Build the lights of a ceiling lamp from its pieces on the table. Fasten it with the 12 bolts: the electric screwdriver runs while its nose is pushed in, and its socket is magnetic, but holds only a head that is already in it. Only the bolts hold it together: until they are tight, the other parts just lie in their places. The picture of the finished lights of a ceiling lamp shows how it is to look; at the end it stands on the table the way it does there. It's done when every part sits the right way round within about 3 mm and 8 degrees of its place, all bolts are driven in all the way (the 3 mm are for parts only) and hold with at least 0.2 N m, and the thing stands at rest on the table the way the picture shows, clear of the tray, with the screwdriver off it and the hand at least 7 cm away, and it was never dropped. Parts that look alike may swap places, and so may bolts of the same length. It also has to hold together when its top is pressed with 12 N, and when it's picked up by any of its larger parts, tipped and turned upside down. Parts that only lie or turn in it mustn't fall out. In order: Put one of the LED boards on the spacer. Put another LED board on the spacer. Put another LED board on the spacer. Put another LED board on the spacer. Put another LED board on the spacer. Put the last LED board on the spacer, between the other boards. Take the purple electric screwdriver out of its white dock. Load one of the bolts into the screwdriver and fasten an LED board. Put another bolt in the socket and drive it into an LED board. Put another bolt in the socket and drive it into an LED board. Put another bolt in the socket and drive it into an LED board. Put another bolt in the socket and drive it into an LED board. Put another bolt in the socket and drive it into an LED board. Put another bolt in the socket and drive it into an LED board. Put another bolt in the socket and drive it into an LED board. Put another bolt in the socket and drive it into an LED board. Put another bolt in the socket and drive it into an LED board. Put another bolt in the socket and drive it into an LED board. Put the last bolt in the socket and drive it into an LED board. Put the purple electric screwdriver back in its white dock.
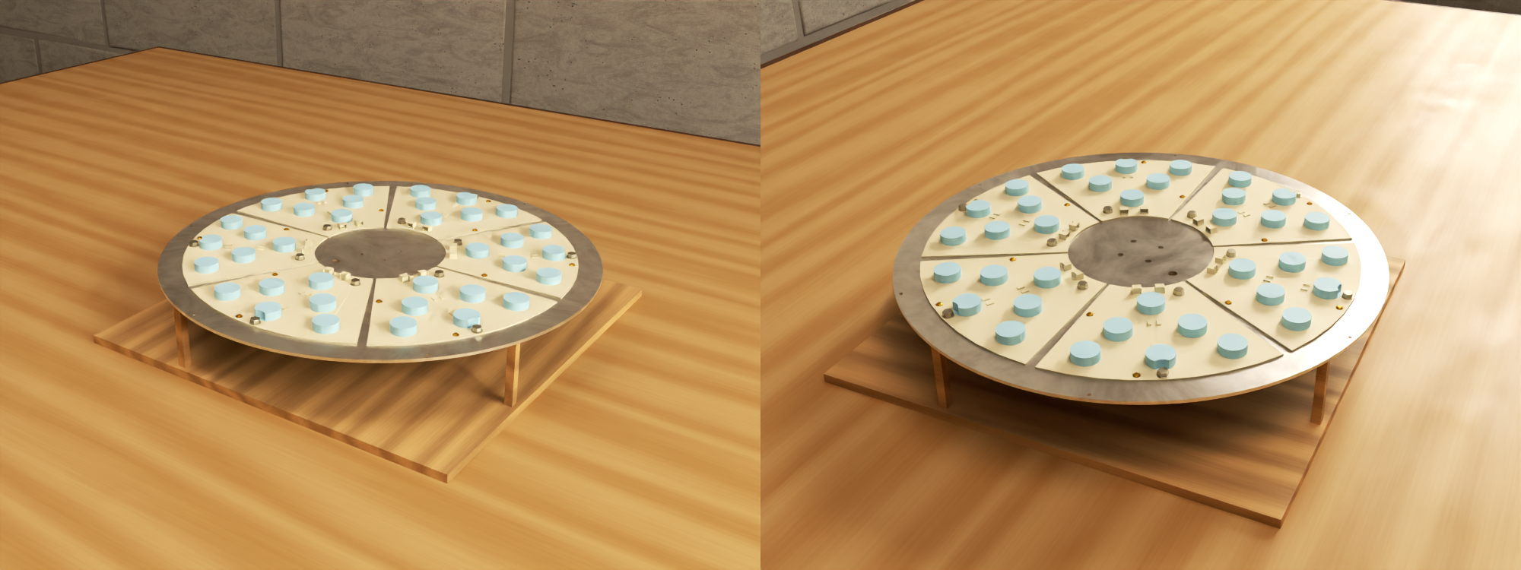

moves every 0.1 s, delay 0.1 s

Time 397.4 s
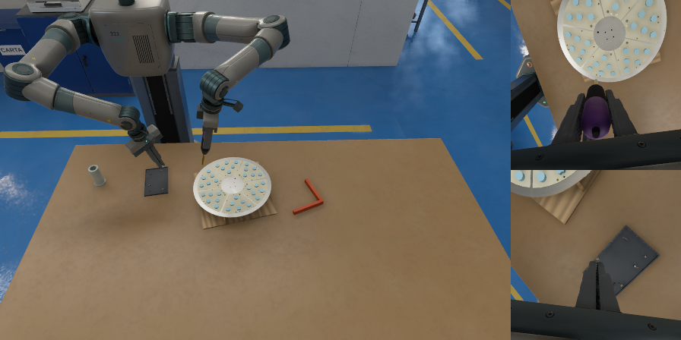C548 R408754495526597502431520430002e314653496 L457708480477597512507514401035e520636544

R534485479471480482500 L455494490511484511500
R531486481476485487500 L460502494509488509500e484507480
R524489485483491492500 L467511498506492506500
R515493491491495495500 L477515501503495503500
R507495496 L485513503
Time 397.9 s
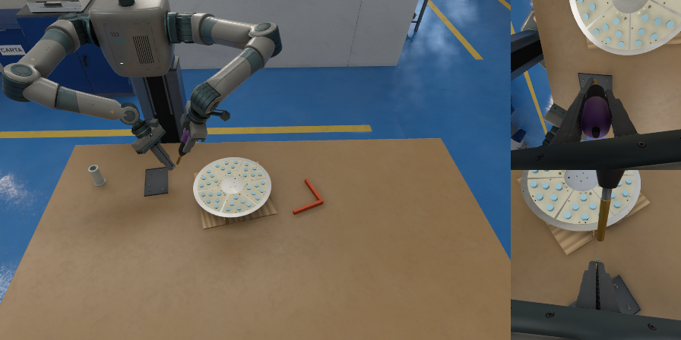C548 R421749486547585478453503412002e313653497 L440709476461590520523530407035e513638535

L492509503500499501500
hold
L498500501
hold
hold
hold
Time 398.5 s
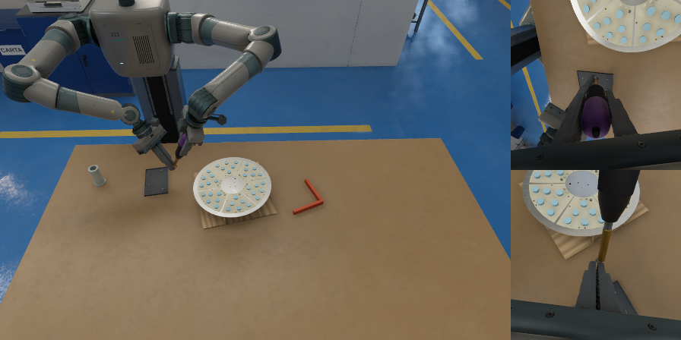C548 R422748485549584477455502411002e313654497 L437713477460589519524531408035e512641534

R499499501
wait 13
L498497501500500499500
L496496501500500497500
L493495502499501494500
L490494502498501492500
L488494502498501491500
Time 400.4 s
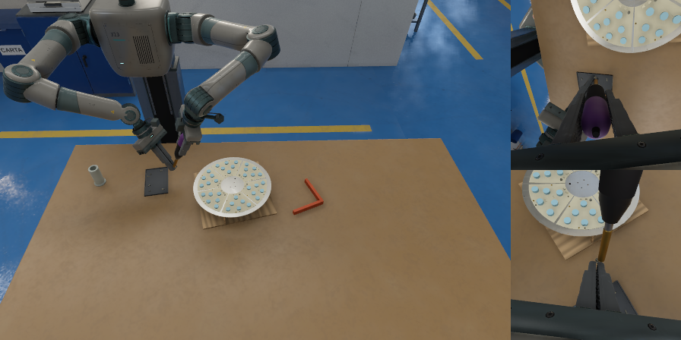C548 R422748485549584477454502411002e313654497 L436712477464591519525529408035e510639533

L489494503499501491500e483485489
L491495503499501493500
hold
hold
hold
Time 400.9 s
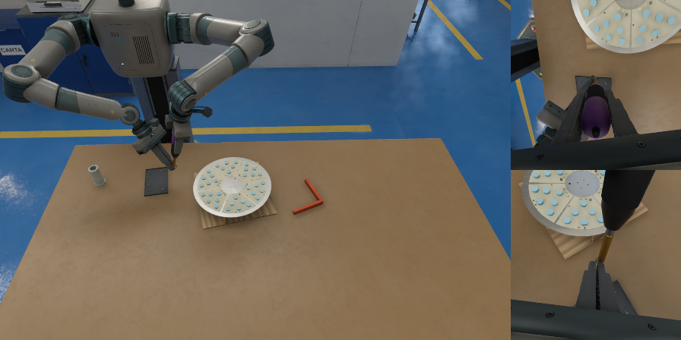C548 R422748485549584477454502411002e313654497 L432711477474595517526524407035e505633529

hold
hold
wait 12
R497497500
R495496498
R495495498
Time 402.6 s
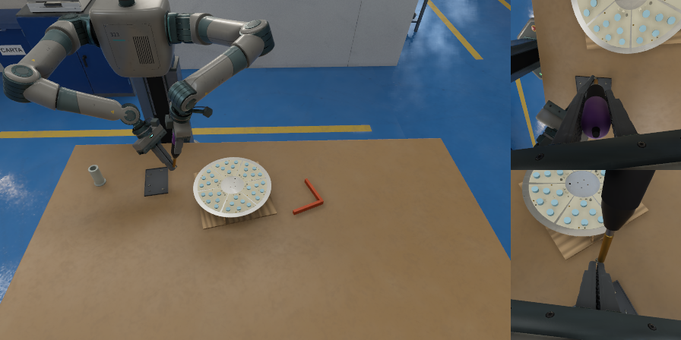C548 R422748485549584477454502411002e313654497 L432711477474595517526524407035e505633529

R496496499
R497496501
hold
hold
R499499501
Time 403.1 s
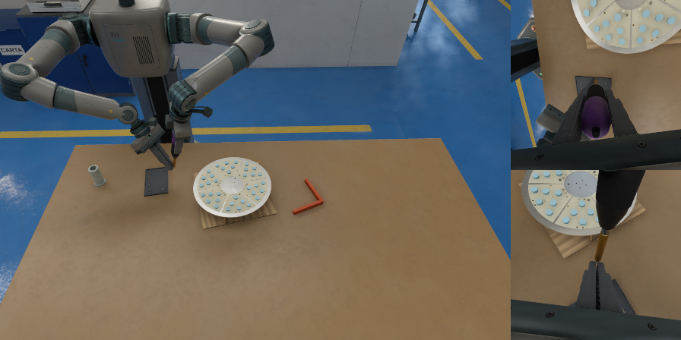C548 R421747485549584477455502411002e312653497 L432711477474595517526524407035e505633529

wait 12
R499498501
hold
R500497501
hold
hold
R499498500
hold
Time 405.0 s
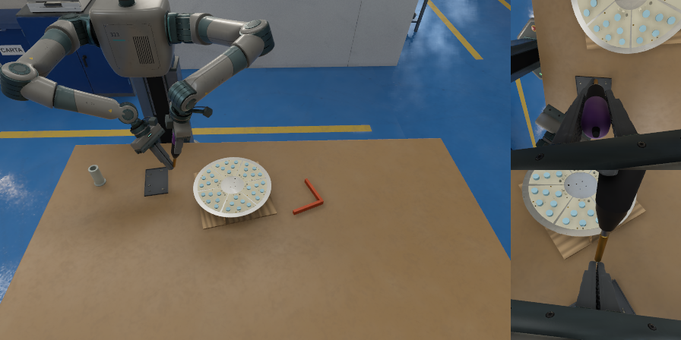C548 R421746484549584477454502411002e312652497 L432711477474595517526524407035e505633529

R499497500
R500497501
hold
hold
hold
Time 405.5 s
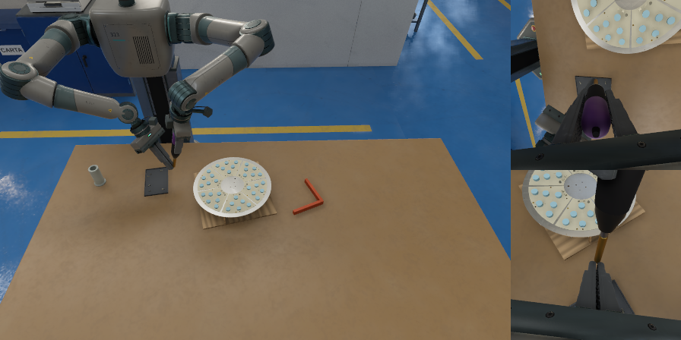C548 R421746484549584477454502411002e312652497 L432711477474595517526524407035e505633530

hold
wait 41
R500499501499500500510
hold
hold
hold
